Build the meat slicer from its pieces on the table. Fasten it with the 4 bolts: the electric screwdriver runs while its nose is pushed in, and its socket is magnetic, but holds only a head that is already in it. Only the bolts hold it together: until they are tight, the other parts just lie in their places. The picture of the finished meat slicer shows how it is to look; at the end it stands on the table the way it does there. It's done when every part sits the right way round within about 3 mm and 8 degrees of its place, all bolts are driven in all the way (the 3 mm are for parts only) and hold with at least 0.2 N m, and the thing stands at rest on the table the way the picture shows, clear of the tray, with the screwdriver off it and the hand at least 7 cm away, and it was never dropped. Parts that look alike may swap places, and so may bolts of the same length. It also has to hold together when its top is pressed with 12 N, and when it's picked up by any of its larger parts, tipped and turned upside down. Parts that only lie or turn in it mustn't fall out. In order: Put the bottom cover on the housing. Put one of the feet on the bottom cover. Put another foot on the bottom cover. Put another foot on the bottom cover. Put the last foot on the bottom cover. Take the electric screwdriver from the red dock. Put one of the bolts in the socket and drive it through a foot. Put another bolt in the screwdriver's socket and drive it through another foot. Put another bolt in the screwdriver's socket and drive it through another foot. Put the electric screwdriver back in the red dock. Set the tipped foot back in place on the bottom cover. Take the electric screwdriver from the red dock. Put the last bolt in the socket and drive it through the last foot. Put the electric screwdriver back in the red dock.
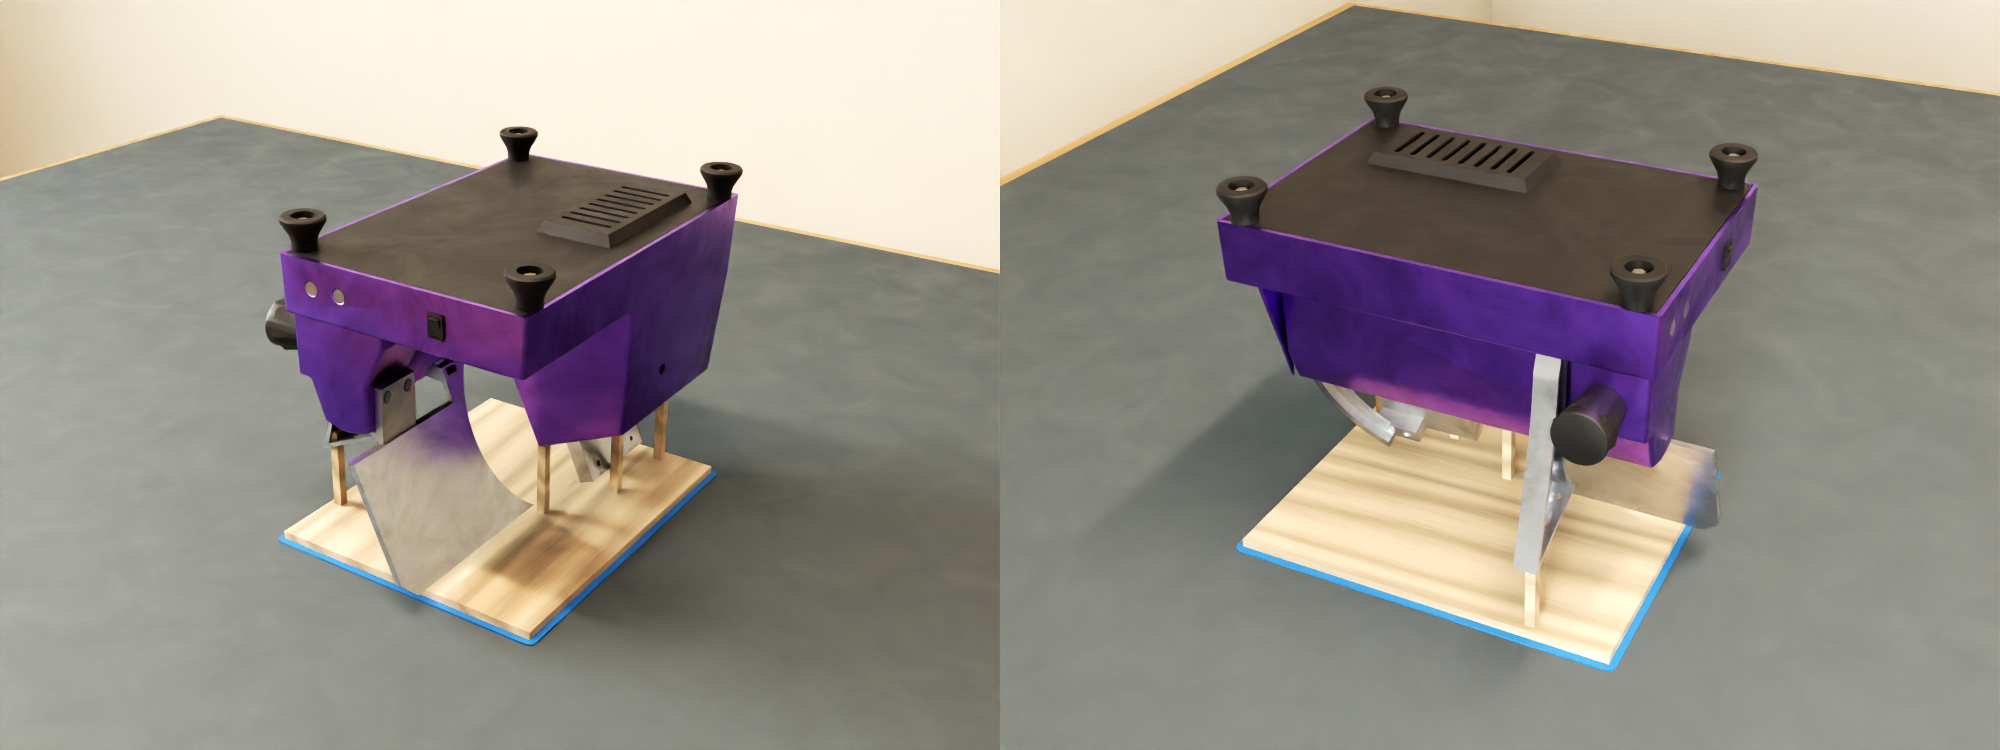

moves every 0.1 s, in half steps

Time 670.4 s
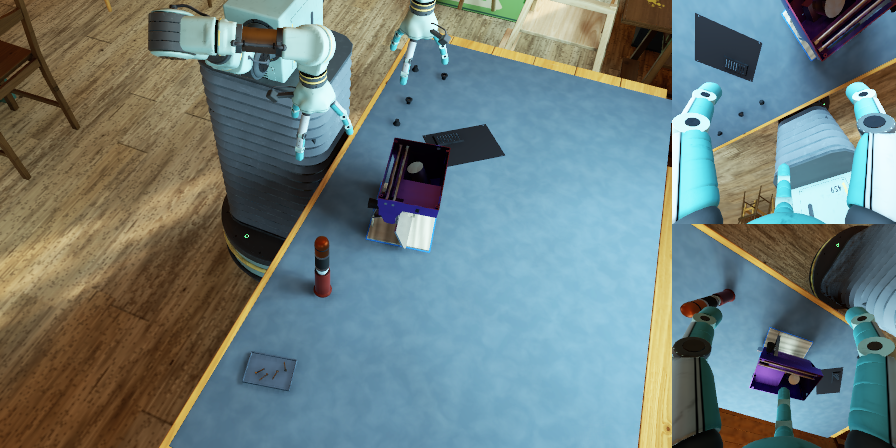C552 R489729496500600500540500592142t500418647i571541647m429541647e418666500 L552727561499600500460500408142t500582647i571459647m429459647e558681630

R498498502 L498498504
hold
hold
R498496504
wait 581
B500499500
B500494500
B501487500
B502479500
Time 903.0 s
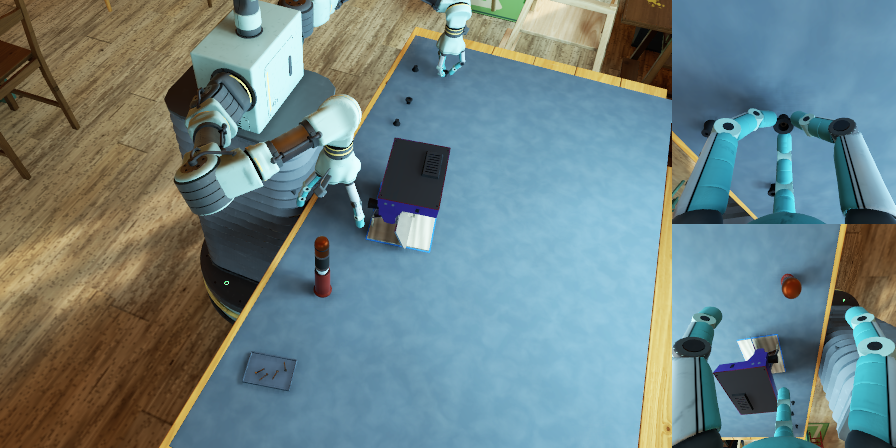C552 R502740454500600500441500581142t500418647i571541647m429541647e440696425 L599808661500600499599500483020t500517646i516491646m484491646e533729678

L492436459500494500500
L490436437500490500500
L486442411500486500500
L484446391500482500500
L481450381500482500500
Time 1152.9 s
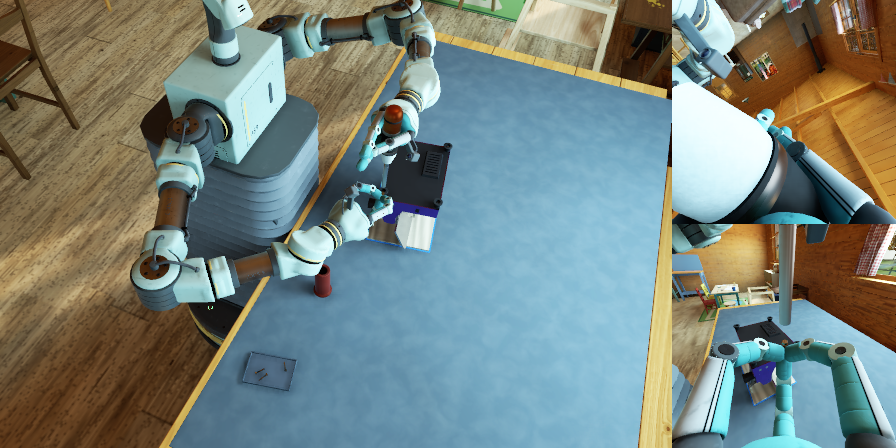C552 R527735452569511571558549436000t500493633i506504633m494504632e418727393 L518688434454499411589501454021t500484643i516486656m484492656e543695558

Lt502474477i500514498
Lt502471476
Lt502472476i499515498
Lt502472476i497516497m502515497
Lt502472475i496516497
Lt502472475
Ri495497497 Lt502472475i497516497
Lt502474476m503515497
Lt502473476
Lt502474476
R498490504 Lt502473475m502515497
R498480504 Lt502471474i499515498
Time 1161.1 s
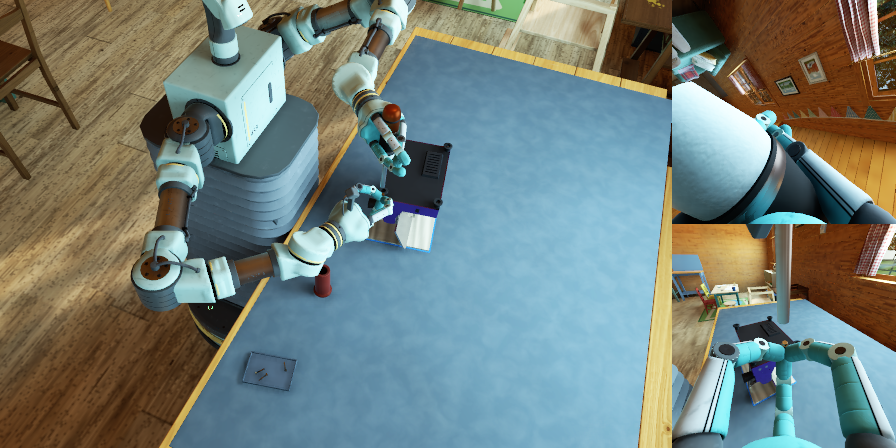C552 R527736452569511571558549436000t500493633i506504633m494503632e418727393 L533688433538500408592500538017t500482642i513487655m488494654e532677554

Lt502474477i502511500m498513498
R498496504 Lt502474477m498513498
Lt502474477i500512499
Lt502475478i498513498m498513499
Lt502476478i497514498m497513499
Lt502475477i498514498m497513499
Lt502473476i498514498
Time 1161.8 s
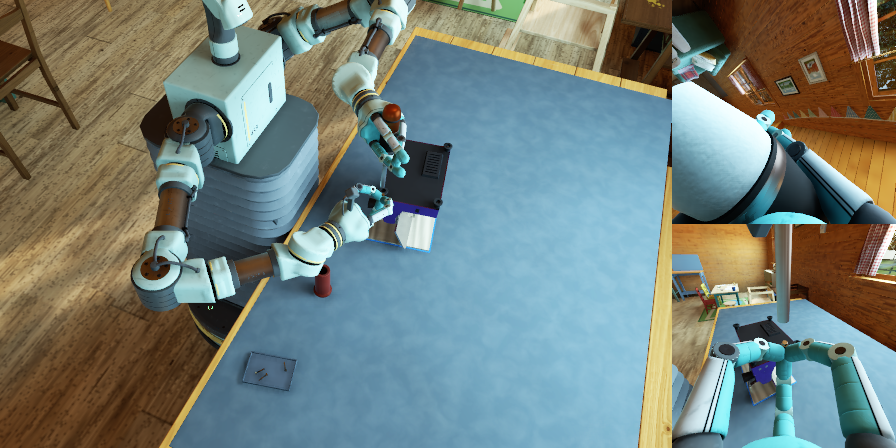C552 R527736452569511571558550436000t500493633i506504633m494503632e418727393 L533688433538500408592500538026t500479640i514486656m480489657e532677554

Lt502476478i497515498m504517496
Lt502477479
Lt502476479i498515498m505518496
Lt502476478i495517497m507518495
Lt502475478i493518496m507519495
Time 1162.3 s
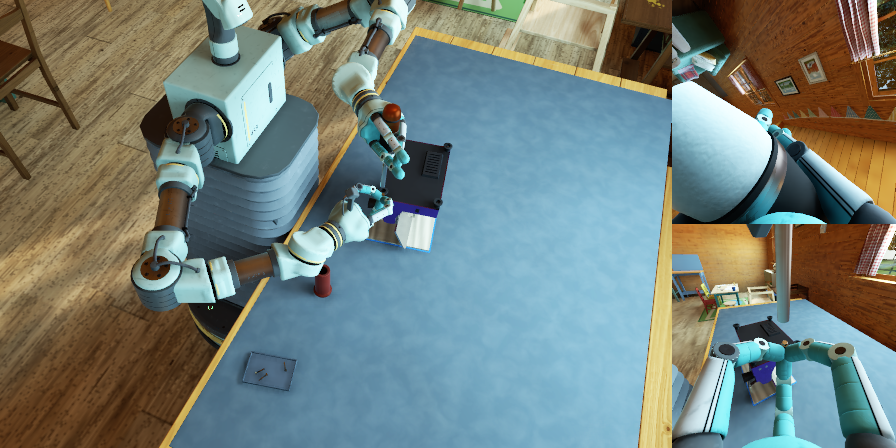C552 R527736452569511571558549436000t500493633i506504633m494503632e418727393 L533688433538500408592500538025t500482642i517484657m482490656e532677554

Lt502473476i492519495m507519494
Lt502475477i491519495m507519494
Lt502475477i495517496m502516495
Lt502476478i490520493m507518493
Lt502477479i496517495m504516494
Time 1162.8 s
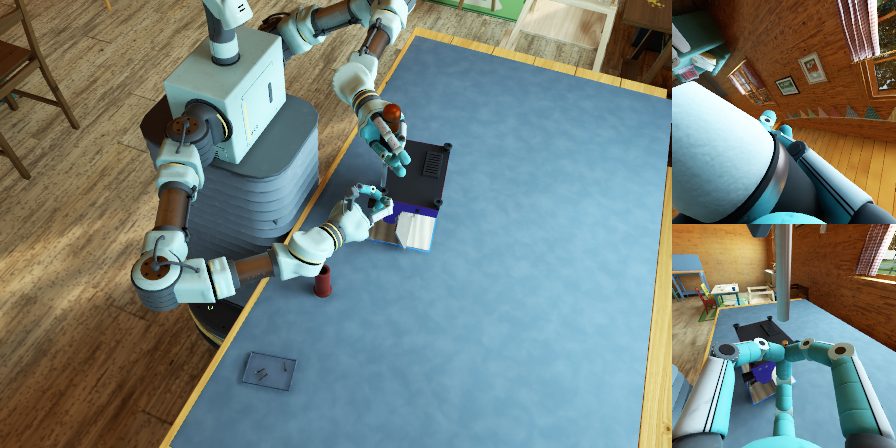C552 R527736452569511571558549436000t500493633i506504633m494503632e418727393 L533688433538500408592500538017t500478639i510489655m489495653e532677554

Lt502478480i494518494m498512497
Lt502478480i501514497
Lt502478480i504512499m494510500
Lt502478481m494510500
Lt502478481i504511500m494510500
Lt502478480i504511500
Lt502475479m496511499
Lt502475478
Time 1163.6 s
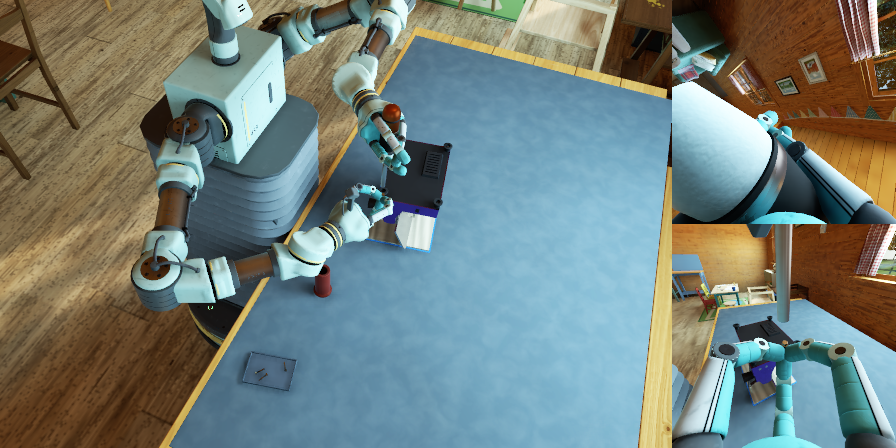C552 R527736452569511571558549436000t500493633i506504633m494503632e418727393 L533688433538500408592500538019t500481641i512489654m485493655e532677554

Lt502477479
Lt502476479
Lt502478481m497511499
Lt502479481i501512499
Lt502476479
Lt502475478m499512499
Lt502477479m501513498
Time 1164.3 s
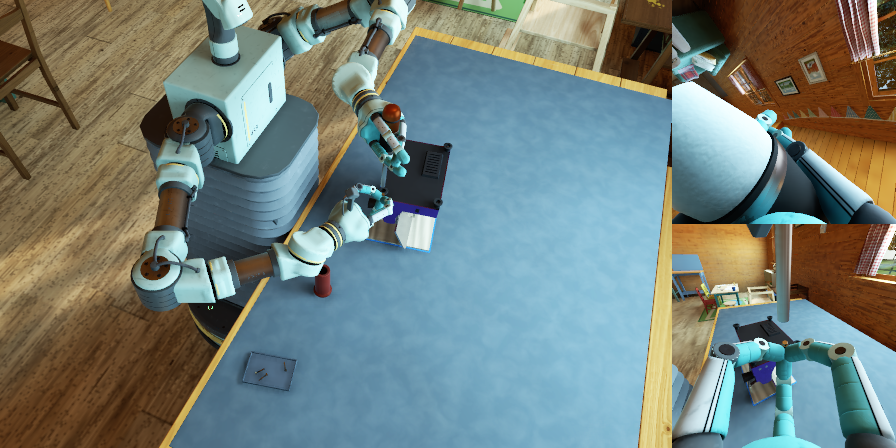C552 R527736452569511571558549436000t500493633i506504633m494503632e418727393 L533688433538500408592500538022t500480640i513488655m483491656e532677554

Lt502477480
Lt502479481m503514497
Lt502478481
Lt502476479
Lt502476479m502514498
Lt502475478
Lt502476479
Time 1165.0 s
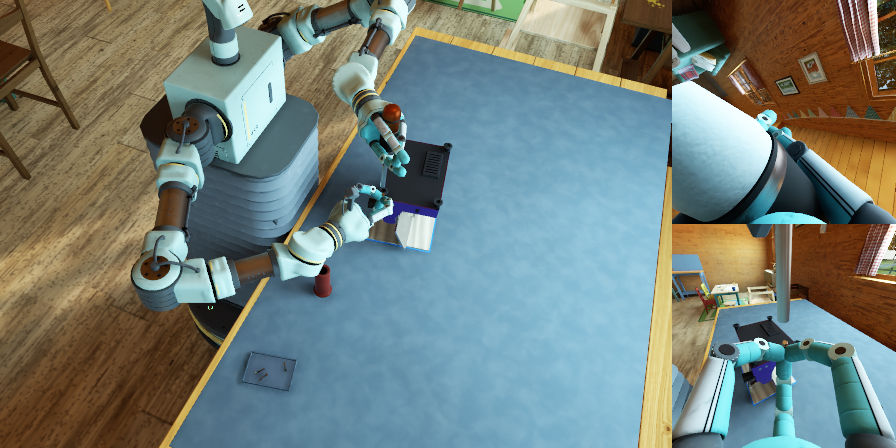C552 R527736452569511571558549436000t500493633i506504633m494503632e418727393 L533688433538500408592500538024t500480640i513488655m481490657e532677554

Lt502477480m505515496
Lt502478480m506516496
Lt502477480
Lt502477480m503514497
Lt502478481i499513499
Lt502477480
Lt502476479i498513498
Lt502475478
Lt502477480i496514497
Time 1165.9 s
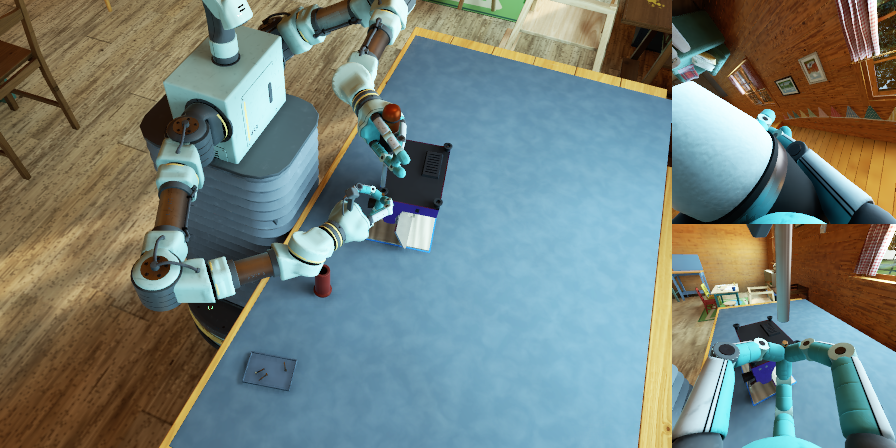C552 R527736452569511571558549436000t500493633i506504633m494503632e418727393 L533688433538500408592500538022t500479640i514487656m485492656e532677554

Lt502478481i498513498
Lt502479481i498513498
Lt502477480
Lt502476479
Lt502478481
Lt502479481i497514498
Lt502478481
Lt502477481i498514498
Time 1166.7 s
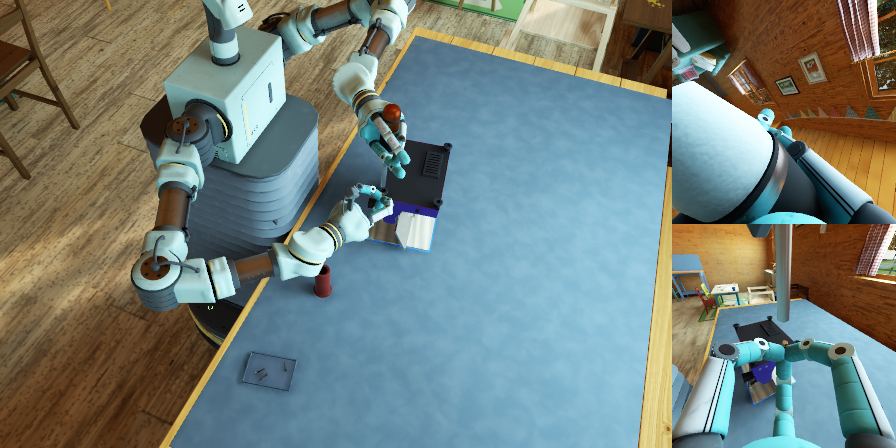C552 R527736452569511571558549436000t500493633i506504633m494503632e418727393 L533688433538500408592500538023t500480640i515486656m485492656e532677554

Lt502479482
Lt502476480i495516497
Lt502474479i494517496
Lt502475479i493517496
Lt502474478
Lt502475479i494517496
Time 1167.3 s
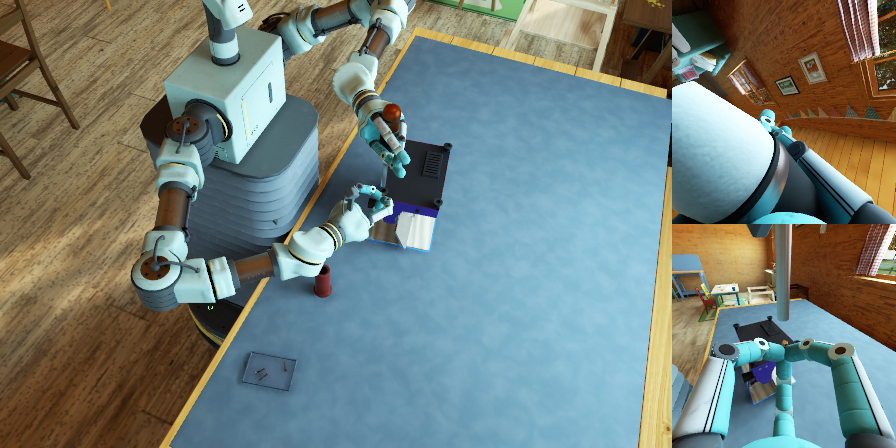C552 R527736452569511571558549436000t500493633i506504633m494503632e418727393 L533688433538500408592500538020t500483642i514486656m485492656e532677554

Lt502475479i496516496
Lt502474478i494517495m503514496
Lt502472477i496516496
Lt502472477i494517495m502514497
Lt502473477i496516495m503514497
Lt502473476
Lt502471475i500514496m501513497
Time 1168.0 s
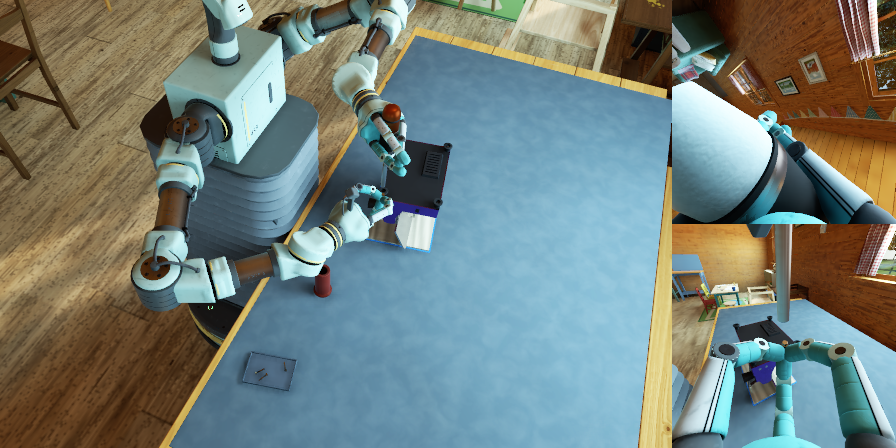C552 R527736452569511571558549436000t500493633i506504633m494503632e418727393 L533688433538500408592500538015t500484643i511488654m487493655e532677554

Lt502473476i500514495m500513498
Lt502475478i501512497
Lt502477479i504510499m498512498
Lt502476478i506509500m500513498
Lt502474477i505508501
Lt502475478i503509500m499514498
Lt502476478i505508501
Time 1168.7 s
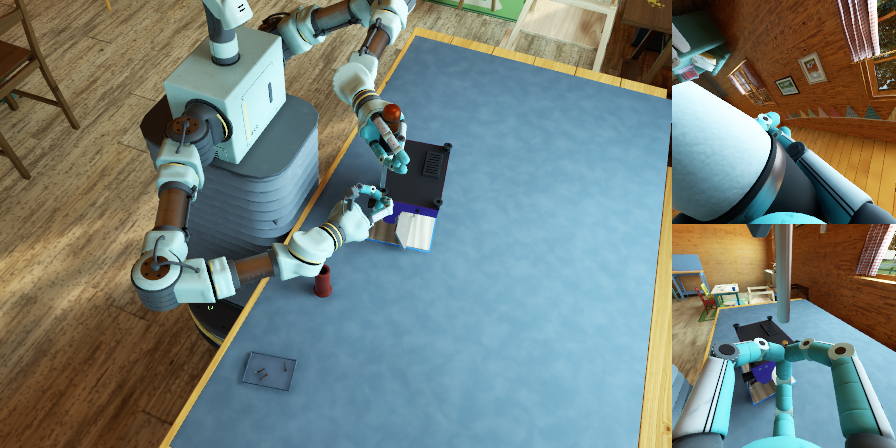C552 R527736452569511571558549436000t500493633i506504633m494503632e418727393 L533688433538500408592500538018t500481641i510491652m484491656e532677554

Lt502473476i503509500
Lt502473476i503509500m501515497
Lt502475477i502510500m501515497
Lt502475477i503509500
Lt502476478i502510500m500515497
Lt502476478i500511499
Lt502476478i500511499m499515498
Lt502475477i500512499m499515498
Lt502475477m499515498
Lt502476478i501512499
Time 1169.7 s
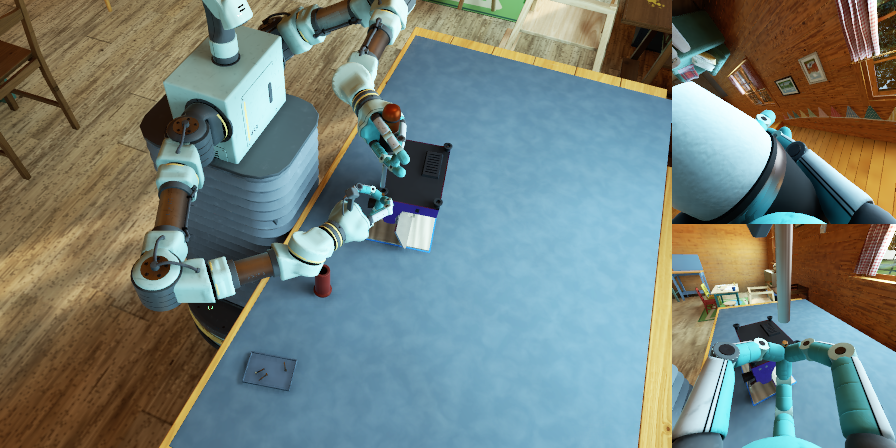C552 R527736452569511571558549436000t500493633i506504633m494503632e418727393 L533688433538500408592500538024t500480640i514486656m482491656e532677554

Lt502477479
Lt502477479i499513499m501516497
Ri496497497 Lt502476479
Lt502476478i498514498m502516497
Lt502475477i496516497m502516496
Ri495496496 Lt502473477i495517497
Lt502476479i498515498m503516496
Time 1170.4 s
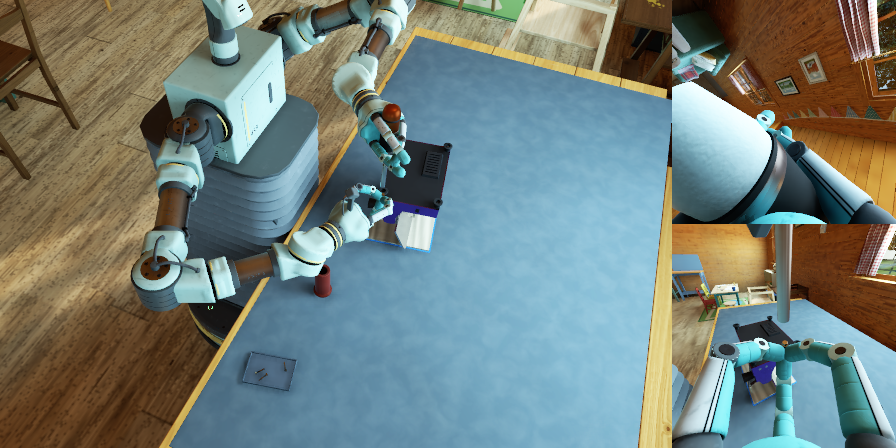C552 R527736452569511571558549436000t500493633i506504633m494504632e418727393 L533688433538500408592500538021t500480640i513486656m485493655e532677554

Lt502476478i498515498m502515497
Lt502472476m501515497
Lt502472476i498516498m502515497
Lt502475477m501515497
Lt502476478i499516498m501514497
Lt502476478i497517497m500514497
